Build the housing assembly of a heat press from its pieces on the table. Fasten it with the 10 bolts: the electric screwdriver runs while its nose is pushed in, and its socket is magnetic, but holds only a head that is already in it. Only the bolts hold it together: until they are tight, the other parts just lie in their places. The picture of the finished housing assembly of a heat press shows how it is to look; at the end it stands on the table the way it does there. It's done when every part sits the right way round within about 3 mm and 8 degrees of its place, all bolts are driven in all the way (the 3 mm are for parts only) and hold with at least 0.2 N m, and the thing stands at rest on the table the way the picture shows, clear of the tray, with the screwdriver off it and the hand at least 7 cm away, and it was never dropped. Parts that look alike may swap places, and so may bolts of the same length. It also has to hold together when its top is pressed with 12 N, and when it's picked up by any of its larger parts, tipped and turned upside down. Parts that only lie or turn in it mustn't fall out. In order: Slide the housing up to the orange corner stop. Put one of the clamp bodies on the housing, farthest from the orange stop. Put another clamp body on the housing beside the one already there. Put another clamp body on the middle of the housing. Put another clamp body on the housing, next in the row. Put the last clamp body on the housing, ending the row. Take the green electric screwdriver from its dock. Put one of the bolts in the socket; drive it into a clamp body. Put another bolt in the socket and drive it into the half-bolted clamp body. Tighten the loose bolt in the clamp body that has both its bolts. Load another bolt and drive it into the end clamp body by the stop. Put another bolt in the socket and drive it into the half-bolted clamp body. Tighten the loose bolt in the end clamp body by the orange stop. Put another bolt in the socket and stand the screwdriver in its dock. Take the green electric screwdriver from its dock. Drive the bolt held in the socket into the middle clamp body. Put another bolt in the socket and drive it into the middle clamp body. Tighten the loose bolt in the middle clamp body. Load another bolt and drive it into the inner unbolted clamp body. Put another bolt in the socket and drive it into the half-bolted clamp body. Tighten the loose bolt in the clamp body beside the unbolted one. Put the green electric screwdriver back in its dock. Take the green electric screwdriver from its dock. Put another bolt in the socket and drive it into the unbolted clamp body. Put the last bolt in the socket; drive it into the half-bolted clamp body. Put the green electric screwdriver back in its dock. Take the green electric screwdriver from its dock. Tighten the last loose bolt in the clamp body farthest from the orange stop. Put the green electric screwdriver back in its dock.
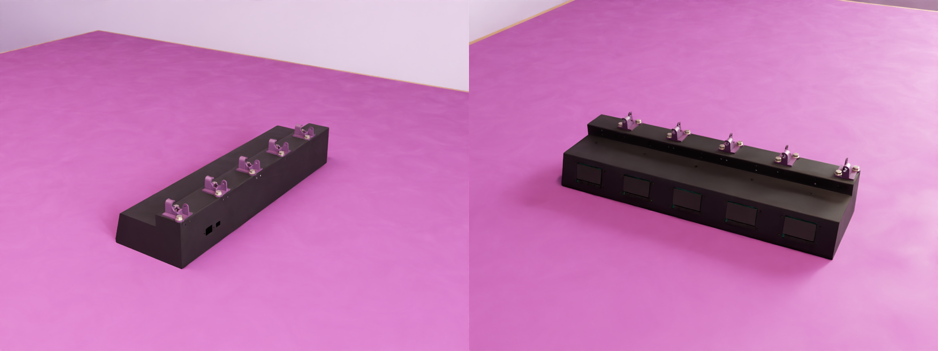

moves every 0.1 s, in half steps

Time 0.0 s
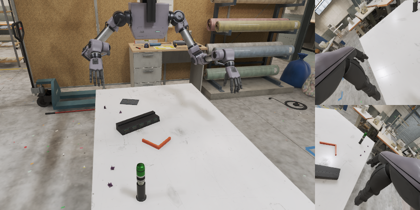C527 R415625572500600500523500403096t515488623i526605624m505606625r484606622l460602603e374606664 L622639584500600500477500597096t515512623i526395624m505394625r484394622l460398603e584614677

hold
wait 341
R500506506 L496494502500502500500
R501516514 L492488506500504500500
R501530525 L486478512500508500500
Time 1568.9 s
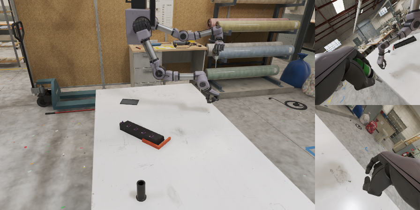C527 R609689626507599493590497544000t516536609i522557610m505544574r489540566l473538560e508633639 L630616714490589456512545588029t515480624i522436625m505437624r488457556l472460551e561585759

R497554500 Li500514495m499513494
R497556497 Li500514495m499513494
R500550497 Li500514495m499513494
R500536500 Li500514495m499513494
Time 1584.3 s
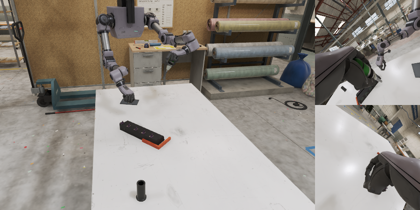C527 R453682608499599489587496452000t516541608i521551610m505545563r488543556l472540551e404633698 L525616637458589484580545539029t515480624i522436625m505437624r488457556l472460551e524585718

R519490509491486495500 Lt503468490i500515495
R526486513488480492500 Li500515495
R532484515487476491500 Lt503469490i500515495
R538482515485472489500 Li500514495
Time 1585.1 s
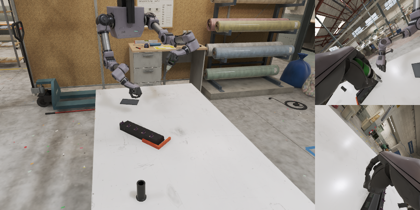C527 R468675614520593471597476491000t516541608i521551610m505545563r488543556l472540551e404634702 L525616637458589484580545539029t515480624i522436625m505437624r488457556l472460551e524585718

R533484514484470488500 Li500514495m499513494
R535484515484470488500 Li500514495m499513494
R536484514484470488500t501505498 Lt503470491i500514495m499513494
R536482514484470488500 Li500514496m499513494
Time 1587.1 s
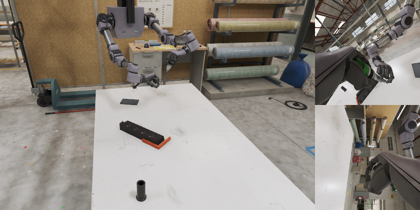C527 R509655629584552484533474591000t516541608i521551610m505545563r488543556l472540551e423615681 L525616637458589484580545539029t515480624i522436625m505437624r488457556l472460551e524585718

R525470511494488497500 Li500515495
R520470507497494500500 Lt503469490i500514495m499514494
R514474505 Lt503470491i500514495
R510482504 Li500514495m499513494
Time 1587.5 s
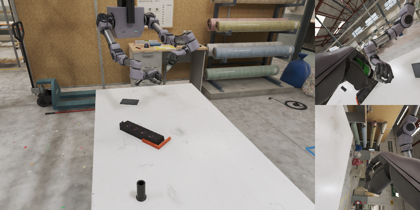C527 R513649631585551486529476593000t516541608i521551610m505545563r488543556l472540551e426613681 L525616637458589484580545539029t515480624i522436625m505437624r488457556l472460551e524585718

R506492503 Li500514495m499513494
Lt503471491i500513495m499513494
R500498500 Li500513495m499513494
Li500513495m499513494
Lt503468490i500515495m499514494
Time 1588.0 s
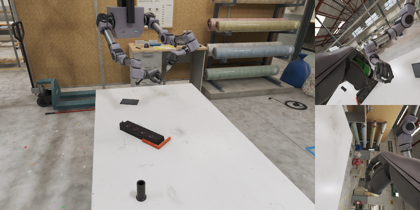C527 R513648631585551486529476593000t516541608i521551610m505545563r488543556l472540551e427613681 L525616637458589484580545539029t515480624i522436624m505437624r488457556l472460551e524585718

Lt503467489i500515495
Li500515495m499515493
Li500515495
Lt503468490i500515495
Li500515495m499514494
Lt503469490i500514495
Lt503470491i500514495
Li500514495m499513494
Lt503471491i500514495m499513494
Li500513495m499513494
Li500513495m499513494
Li500513496m499513494
Lt503470491i500514496
Lt503469491i500514496m499514494
Lt503470491i500514495
Lt503471491i500513495m499513494
Lt503472492i500513496
Li500513496m499512495
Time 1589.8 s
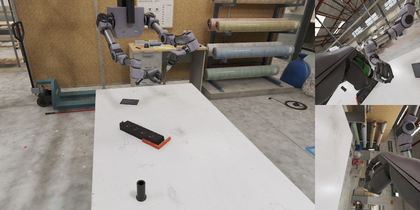C527 R513648631585551486529476593000t516541608i521551610m505545563r488543556l472540551e427613681 L525616637458589484580545539029t515480624i522436625m505437624r488457556l472460551e524585718

Li500513496m499512495
Li500513496m499512495
Lt503473493i500513496m499512495
Li500512496m499512495
Lt502474493i500512496m499512495
Li500512496m499511495
Li500512496m499512495
Lt503472492i500513496
Lt503471491i500514495m499513494
Li500514495m499513494
Li500514495m499513494
Lt503470491i500514495
Lt503469491i500514495m499514494
Li500514495
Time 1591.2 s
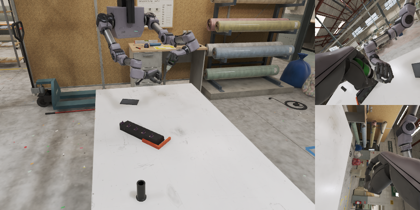C527 R513648631585551486529476593000t516541608i521551610m505545563r488543556l472540551e427613681 L525616637458589484580545539029t515480624i522436625m505437624r488457556l472460551e524585718

Li500514495
Lt503470491i500514495m499513494
Lt503471491i500513495m499513494
Li500513495m499513494
Li500513495m499513494
Lt503469490i500514495m499514494
Lt503468490i500515495
Lt503467489i500515495
Li500515495
Lt503468490i500515495
Li500515495
Lt503469490i500515495
Lt502470491i500514496
Li500514495m499513494
Lt502471491i500513495m499513494
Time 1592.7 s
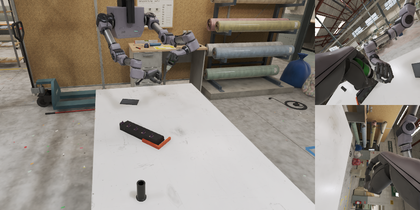C527 R513648631585551486529476593000t516541608i521551610m505545563r488543556l472540551e427613681 L525616637458589484580545539029t515480624i522436625m505436624r488457556l472460551e524585718

Lt503472492i500513496
Li500513496m499512495
Li500513496
Li500513496m499512495
Lt502473493i500513496m499512495
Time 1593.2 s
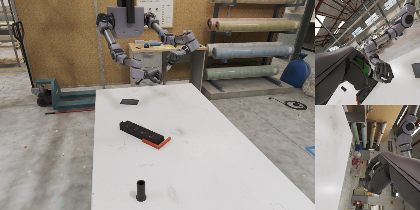C527 R513648631585551486529476593000t516541608i521551610m505545563r488543556l472540551e427613681 L525616637458589484580545539029t515480624i522436625m505436625r488457556l472460551e524585718

Li500513496m499512495
Lt502474493i500512496m499512495
Li500512496m499512495
Lt503474493i500512496m499511495
Lt503472492i500512496m499512495
Lt503471491i500513495m499513494
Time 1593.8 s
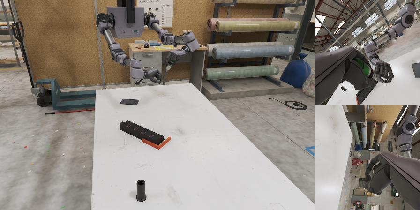C527 R513648631585551486529476593000t516541608i521551610m505545563r488543556l472540551e427613681 L525616637458589484580545539029t515480624i522436625m505437624r488457556l472460551e524585718

Li500513495m499513494
Lt503470491i500513495m499513494
Lt503469490i500514495m499514494
R501498499 Lt504467489i500515495m500515493
R503494497 Li500515495
R503490494 Li500515495
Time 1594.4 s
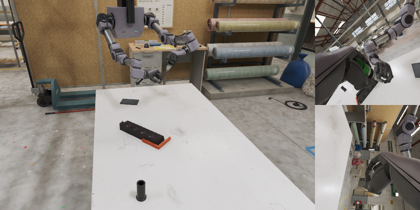C527 R514647631585551486529476593000t516541608i521551610m505545563r488543556l472540551e427613681 L525616637458589484580545539028t515480624i522436625m505437624r488457556l472460551e524585718

R503490494
R504490496 Lt503469490i500515495m499514494
R503488497 Lt503470491i500514495
R503490497 Lt503471491i500514495m499513494
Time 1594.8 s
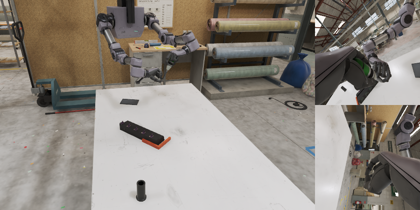C527 R514645630585551486529476593000t516541608i521551610m505545563r488543556l472540551e427612680 L525616637458589484580545539029t515480624i522436625m505437624r488457556l472460551e524585718

R503494500 Li500514495m499513494
R503496503 Li500513495m499513494
R503498503 Lt502472492i500513496
R504498501 Li500513496
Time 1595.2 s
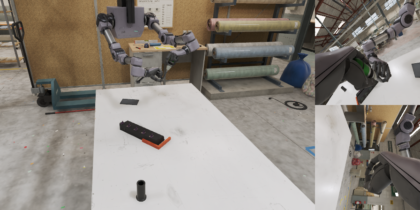C527 R515644630585551486529476593000t516541608i521551610m505545563r488543556l472540551e428612680 L525616637458589484580545539029t515480624i522436625m505437624r488457556l472460551e524585718

Lt502471491i500514495m499513494
R501496501 Li500514495m499513494
R501498501 Li500514495m499513494
R503498503 Li500513495m499513494
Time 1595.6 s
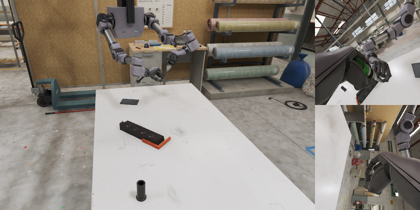C527 R515644631585551486529476593000t515541608i521551610m505545563r488543556l472540551e428612681 L525616637458589484580545539029t515480624i522436625m505437624r488457556l472460551e524585718

R504496501 Lt503470491i500514495
R500498500 Li500514496m499514494
R500500497 Li500514496
Li500514496
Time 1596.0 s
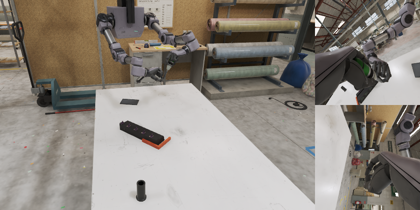C527 R515644630585551486529476593000t515541608i521551610m505545563r488543556l472540551e428612681 L525616637458589484580545539029t515480624i522436625m505437624r488457556l472460551e524585718

Li500514495m499514494
Li500514495m499514494
Li500514495m499514494
Lt502471491i500513495m499513494
Lt502472492i500513496
Li500513496m499512495
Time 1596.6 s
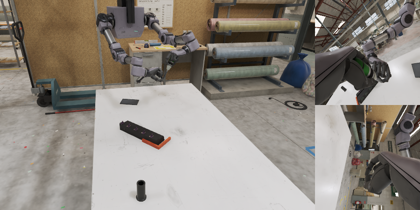C527 R515644630585551486529476593000t515541608i521551610m505545563r488543556l472540551e428612681 L525616637458589484580545539029t515480624i522436625m505437624r488457556l472460551e524585718

L501498499i500513496
Li500513495m499512494
L503498500t503473492i500513495m499512494
L503500500i500513496m499512495
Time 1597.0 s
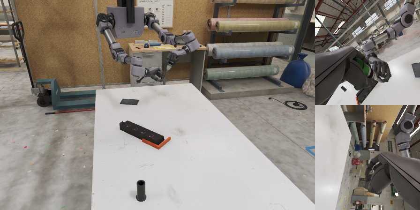C527 R515644630585551486529476593000t515541608i521551610m505545563r488543556l472540551e428612681 L526616637458589484580545539029t515480624i522436625m505436624r488457556l472460551e524585718

L503500500500498500500t503471491i500513495m499513494
L500498500t503467489i500515494m499515493
L499498501501496501500i500516494
L497498500501496501500t503466489i499516495
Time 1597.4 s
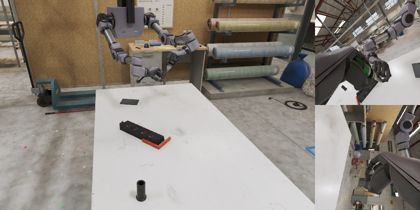C527 R516644630585551486529476593000t515541608i521551610m505545563r488543556l472540551e428612681 L526616637458589484579545540028t515480624i522436624m505437624r488457556l472460551e524586719

L499498499503494500500t503465488i499516494
L498498496504492501500i499516495m500516493
L500498497503492503500t504467489i500515494m499515493
L503498497503492503500t504468490i500515495
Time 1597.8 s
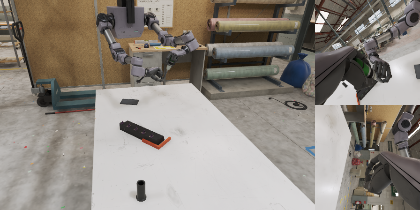C527 R515644630585551486529476593000t515541608i521551610m505545563r488543556l472540551e428612681 L525616637458589484577545545028t514480624i522436625m505436624r488457556l472460551e523589720

L501500499503490503500t503469491i500514495m499514494
L500500500506488503500t503470491i500514495m499514494
L500500500507486504500i500514495m499513494
Rt502504498 L499500499507482504500i500513495m499513494
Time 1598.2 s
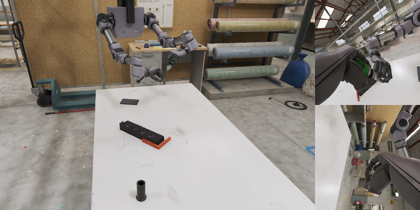C527 R515644630585551486529476593000t515541608i521551610m505545563r488543556l472540551e428612681 L525616637457589484572544554029t515480624i522436625m505437624r488457556l472460551e523593722

Rt502503499i500495497m500499502r500500501l500500501 L500500497509478505500t503471491i500513495m499513494
Rm500499503r500499502l500499502 L499502499513474506500i500513495m499513494
L501500499513470506500t503469490i500514495m499514493
Rt501504498r500499502 L501498499513468506500t503467489i500515495m499515493
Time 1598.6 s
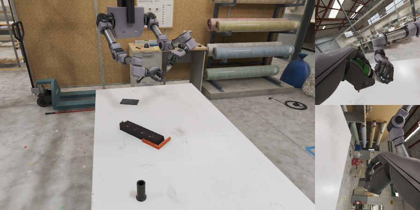C527 R515644630585551486529476593000t516540609i521551610m505544565r488542558l472539552e428612680 L525616636457589483558542570029t515480624i522436624m505437624r488457556l472460551e520601725

Rm500500501l500500501 L501498499515466508500t504466489i500516495
L500498497515466508500i500516495
L501498499515468508500i500516495
L501500499515468508500t503468490i500515495
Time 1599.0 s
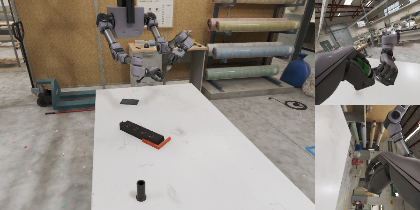C527 R515644630585551486529476593000t516540609i521551610m505544566r488542559l472539553e428612680 L526616636456588482536535586028t515480624i522436625m505437624r488457556l472460551e515607728

L501500499515468508500t503469490i500514495m499514494
L501500499516468506500t503470491i500514495m499513494
L500500497514468505500t503471491i500513495
L501500499513470506500t503472492i500513496m499513495
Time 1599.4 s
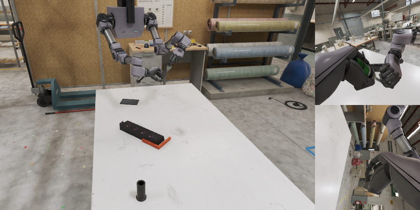C527 R515644630585551486529476593000t516540609i521551610m505544566r488542559l472539553e428612681 L526616636456588481512526596029t514480624i522436625m505436624r488457556l472460551e509611728

L500500500513472506500i500513496m499513495
L501500499512474505500t503471491i500513495m499513494
Rt501505498i500495496m500500499r500500499l500500499 L500500497509484502500i500513495m499513494
Rt501504498r500501499 L499500499504494501500t503472492i500513496m499513494
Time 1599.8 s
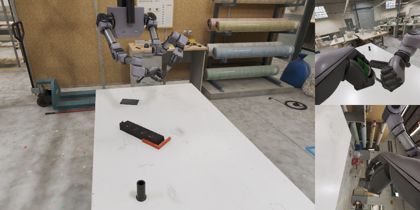C527 R515644630585551486529476593000t516540609i521551610m505544566r488542559l472539553e428612681 L526616635455587480493519598029t514480624i522436625m505436624r488457556l472460551e505613728

Ri500496497 Lt504469490i500514495m499514493
Lt504467489i500516495m499515493
Rm500500501r500499501l500500501 Li500516494
Li500516494
Li500515494
Li500515495
L501498499
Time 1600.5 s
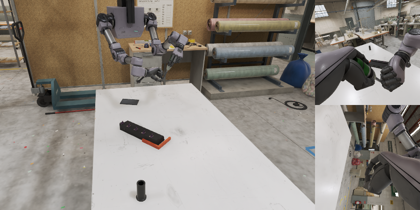C527 R515644630585551486529476593000t516540608i521551610m505544566r488541559l472539553e428612681 L526616635455587481493518598028t515480624i522436625m505436624r488457556l472460551e504613728

L503496500i500516495
L503494500i500516494
L503494500i500516494
Lt504468490i500515495
L503496500t504469490i500515495m499514494
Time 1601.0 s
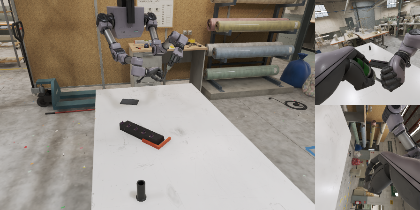C527 R516644630585551486529476593000t515540608i521551610m505544566r488541559l472539553e428612681 L526616636455587481493518598028t515480624i522436625m505436624r488457556l472460551e505612728

Li500514495m499514494
Lt504470491i500514495m499514494
L501496499i500514495m499514494
Li500514495
Lt503471491i500514495m499513494
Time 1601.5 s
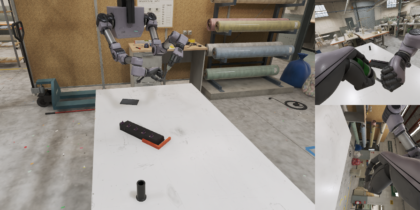C527 R516644630585551486529476593000t515540608i521551610m505544566r488541559l472539553e428612681 L526616635455587481493518598029t515480624i522436625m505436624r488457556l472460551e505612728

Li500514495m499513494
Li500514495m499513494
Li500514495m499513494
Rm500500499 Li500514495
Rt501502499i500497498 Li500514495
R499502499m500500501 Li500514495
R497504497r500500501 Li500514495
R497504497i500499499m500500502l500499501 Lt503470491i500514495m499514494
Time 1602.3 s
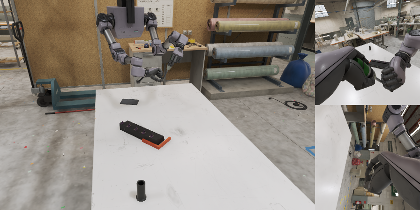C527 R515645630585551486529476593000t516541608i521550609m505544567r488541559l472539553e428612680 L526615635455587481493518598029t515480624i522436625m505436624r488457556l472460551e505612728

R497508497m500500502r500500502 Li500514495m499514494
R496510499l500499502 Li500514495m499514494
R493514499t500501500 Li500514495
R490520496m500500501r500500501 Lt503471491i500514495m499513494
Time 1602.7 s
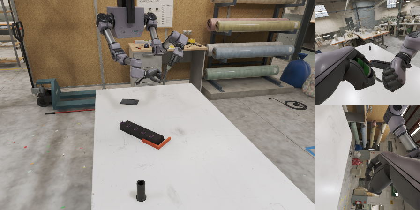C527 R514647630585551486529476593000t516541608i521550609m505544568r488541561l473538555e427612680 L526615635455587481493518598029t515480624i522436625m505436624r488457556l472460551e505612728

R488526495 Li500514495m499513494
R488530492i500499500r500499501 Li500514495m499513494
R490530491m500500501 Lt503470491i500514495m499514494
R490528493l500500501 Li500514495m499514494
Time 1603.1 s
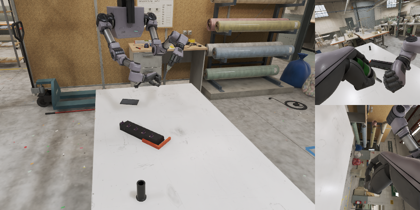C527 R511654628585551486529476593000t516541608i521550609m505544569r489541562l473538555e426610677 L526616635455587481493518598029t515480624i522436625m505436624r488457556l472460551e505612728

R490522496 Li500514495m499514494
R491514498 Li500514495m499514494
R497508497 Li500514495
R500502497 Li500514495
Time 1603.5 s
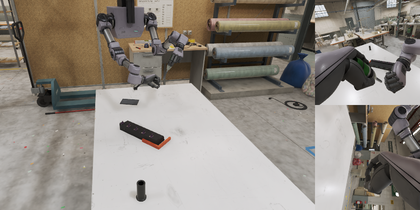C527 R510657628585551486529476593000t516541608i521550609m505544570r489540562l473538556e426609676 L526616635455587481493518598029t515480624i522436625m505436624r488457556l472460551e505612728

Lt503471491i500514495m499513494
Li500514495m499513494
Li500514495
Lt503470491i500514495m499514494
Li500514495m499514494
Li500514495m499514494
Li500514495m499514494
Li500514495m499514494
Li500514495
Li500514495
Li500514495m499513494
Li500514495m499513494
Lt502471491i500514495m499513494
